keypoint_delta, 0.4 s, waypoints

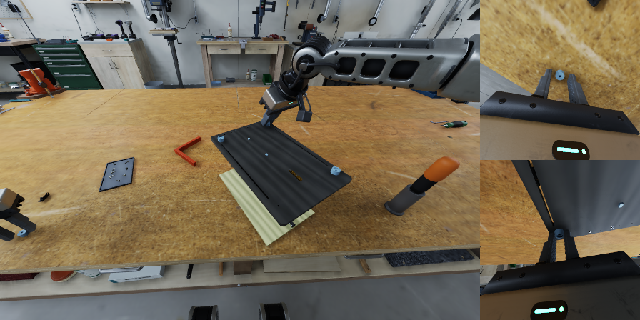R 87 245 457, -27 87 41, -84 0 -54, 16. L -578 418 186, 0 100 0, 84 0 54, 32. Base. Head -2 42. Camera 437, 0 67 74, 100 0 0

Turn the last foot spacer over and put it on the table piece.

R500500500487499492514499509 L500502500473500483527500517 B499500500 E500500
